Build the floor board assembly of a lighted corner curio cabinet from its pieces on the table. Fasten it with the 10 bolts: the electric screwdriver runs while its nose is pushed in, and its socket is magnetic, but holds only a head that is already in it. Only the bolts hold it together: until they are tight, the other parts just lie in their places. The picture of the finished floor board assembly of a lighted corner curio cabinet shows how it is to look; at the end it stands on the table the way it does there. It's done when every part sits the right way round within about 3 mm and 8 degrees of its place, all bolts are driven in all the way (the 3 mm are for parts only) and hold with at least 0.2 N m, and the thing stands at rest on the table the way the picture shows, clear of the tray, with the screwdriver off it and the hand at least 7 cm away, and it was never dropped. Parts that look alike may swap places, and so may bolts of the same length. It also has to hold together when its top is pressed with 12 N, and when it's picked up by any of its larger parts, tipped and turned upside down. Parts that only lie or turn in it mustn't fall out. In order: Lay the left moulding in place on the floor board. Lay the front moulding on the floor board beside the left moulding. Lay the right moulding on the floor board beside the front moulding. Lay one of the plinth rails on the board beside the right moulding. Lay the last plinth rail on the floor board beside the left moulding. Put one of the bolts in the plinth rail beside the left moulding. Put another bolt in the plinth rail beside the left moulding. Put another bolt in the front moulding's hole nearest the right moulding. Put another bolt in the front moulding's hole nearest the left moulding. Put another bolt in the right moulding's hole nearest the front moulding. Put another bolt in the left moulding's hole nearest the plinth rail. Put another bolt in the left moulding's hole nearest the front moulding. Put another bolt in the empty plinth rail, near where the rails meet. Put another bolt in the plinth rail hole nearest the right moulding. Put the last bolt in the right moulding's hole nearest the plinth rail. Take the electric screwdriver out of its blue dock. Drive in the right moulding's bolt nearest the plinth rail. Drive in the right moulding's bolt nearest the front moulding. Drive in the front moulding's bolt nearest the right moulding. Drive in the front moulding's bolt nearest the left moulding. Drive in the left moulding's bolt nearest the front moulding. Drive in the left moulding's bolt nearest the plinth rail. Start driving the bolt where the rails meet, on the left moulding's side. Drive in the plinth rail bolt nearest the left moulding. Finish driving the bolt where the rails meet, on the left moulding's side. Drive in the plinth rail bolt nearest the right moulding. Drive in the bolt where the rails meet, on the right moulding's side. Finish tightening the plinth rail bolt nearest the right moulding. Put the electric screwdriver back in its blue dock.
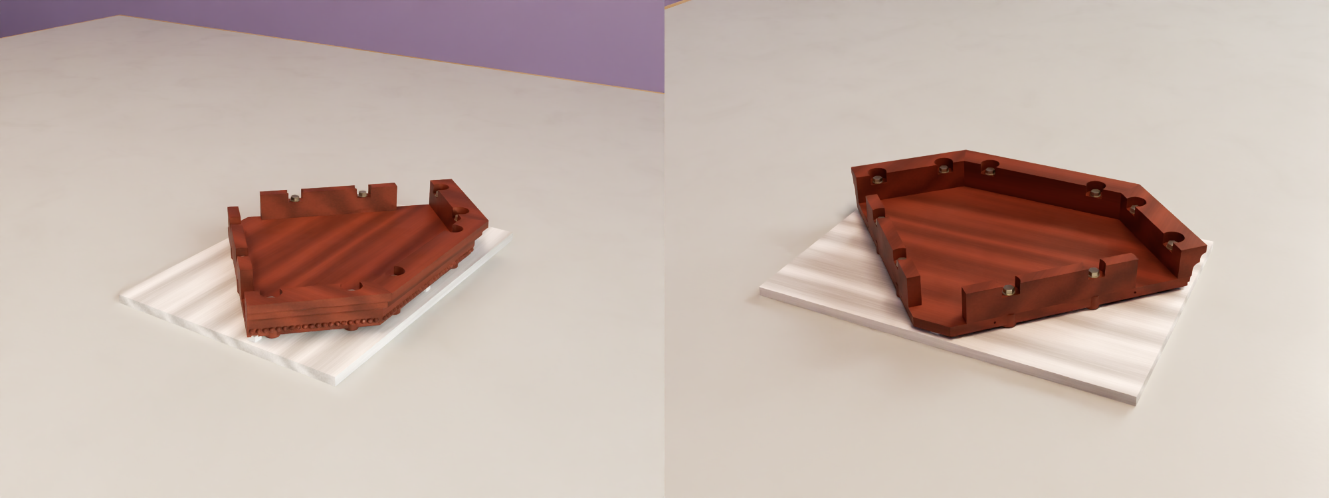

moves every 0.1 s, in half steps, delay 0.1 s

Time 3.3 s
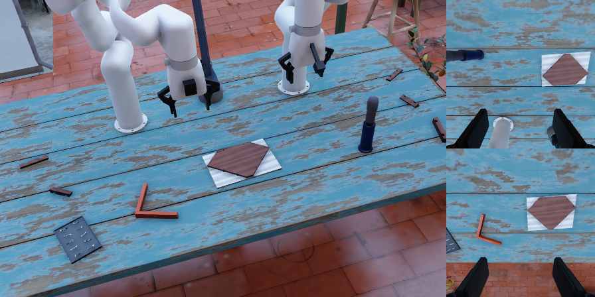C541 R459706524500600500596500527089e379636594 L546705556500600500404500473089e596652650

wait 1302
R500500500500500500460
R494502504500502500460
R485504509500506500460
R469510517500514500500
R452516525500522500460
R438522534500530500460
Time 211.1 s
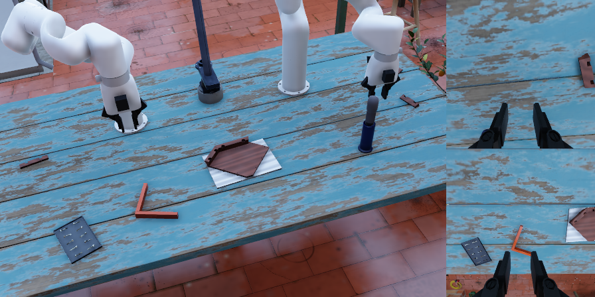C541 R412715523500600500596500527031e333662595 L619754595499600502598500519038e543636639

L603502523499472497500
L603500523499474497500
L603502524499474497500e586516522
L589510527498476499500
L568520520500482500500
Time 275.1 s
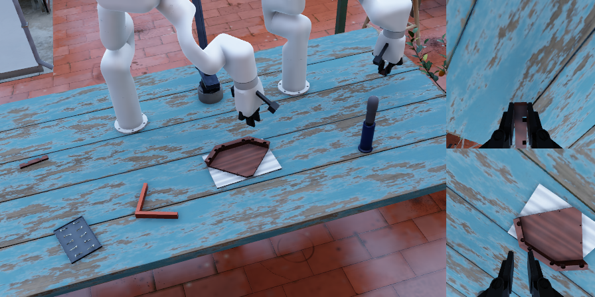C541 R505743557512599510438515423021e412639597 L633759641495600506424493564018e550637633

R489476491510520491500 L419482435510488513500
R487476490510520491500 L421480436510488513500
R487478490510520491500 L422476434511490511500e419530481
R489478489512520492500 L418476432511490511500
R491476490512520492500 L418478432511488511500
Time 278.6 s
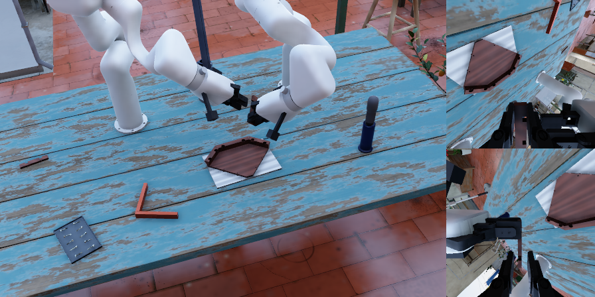C541 R496715543573567512434566536021e379636598 L505724535434567535426433488018e513658607

hold
hold
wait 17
R502502501
R504504500
R508508501
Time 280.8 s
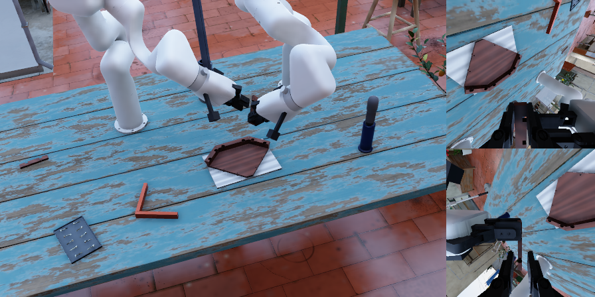C541 R497716543574567512434566536021e380636598 L506724535434567535426433488018e513658607

R514512502
R518516503
R521516502498500499500
R518512499
R516512503
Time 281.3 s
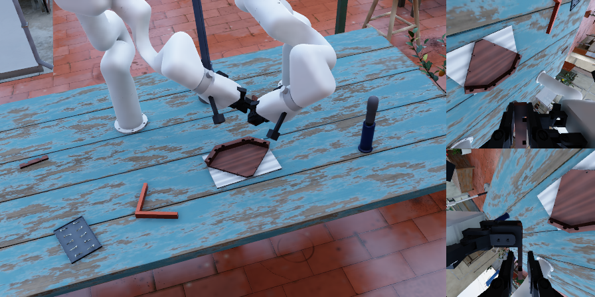C541 R501719543574567512434566535021e385636597 L506724535434567535426433488018e513658607

R512510503
R507506503
R503502499
hold
R500500500
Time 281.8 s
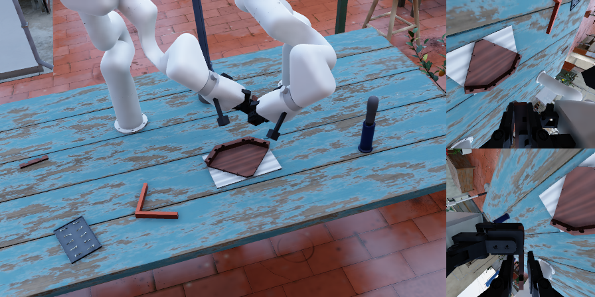C541 R504721544574567512434567535021e388635596 L506724535434567535426433488018e513658607

R500500500500500500479
hold
hold
hold
hold
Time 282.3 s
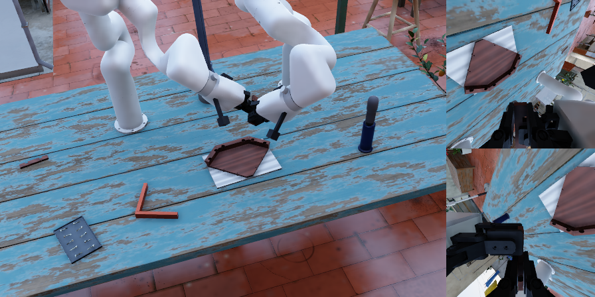C541 R504721544574567512434567535007e389635596 L506724535434567535426433488018e513658607

hold
hold
hold
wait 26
L500500500500500500515
L500500500500500500513
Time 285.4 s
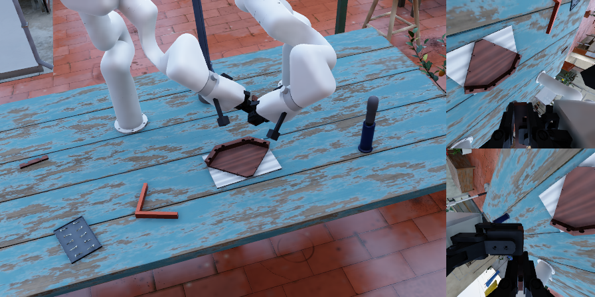C541 R504721544574567512434567535006e389635596 L506724535434567535426433488018e513658607

hold
hold
hold
hold
R498498499 L503496499
R496496500 L507490494
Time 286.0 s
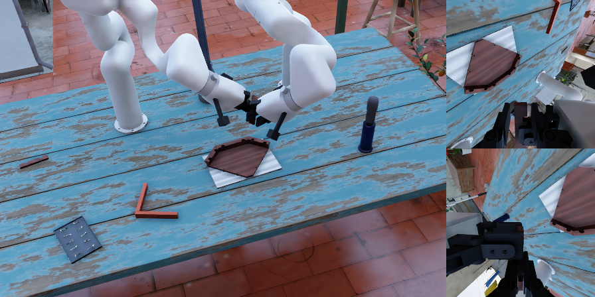C541 R504721544574567511434567535006e389635596 L506724535434567535426433488031e513658607

R492494499 L518478488
R488490497 L531466483
R486490496501500503500 L541456481500502500500
R486494496500500504500 L545454482500506500500
R490508498500500511500 L542456488498512499500
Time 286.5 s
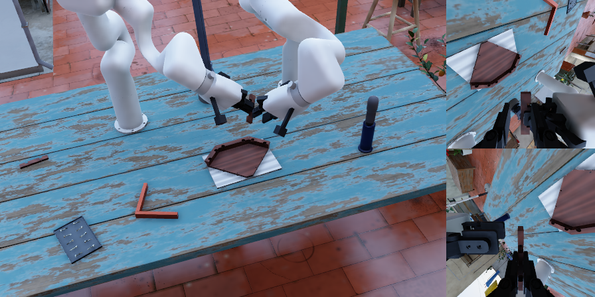C541 R501719543573567511434566535006e385636597 L512718531434567535426433489031e517658604

R498524495498502519500 L537462496496520498500
R507540494496504529500 L528468505494528498500e518512477
R511554494496506535500 L523470512493534497500
R513558490495506537500 L520468513493538497500
R513560490495506537500 L520468515493538497500
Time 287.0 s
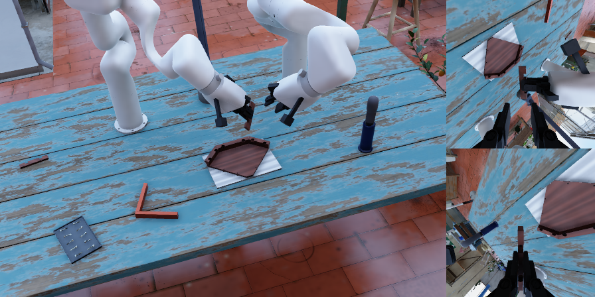C541 R501727542559580508423553536006e392636597 L521708531444570544425435507031e523659599

R515560491495506537500 L517472516493538497500
R517560492496506540500 L519470517493538497500
R515558489497506538500 L520472515493538497500
R515556489495506537500 L519474512493536495500
R513560490495506537500e584534501 L519472512493538495500
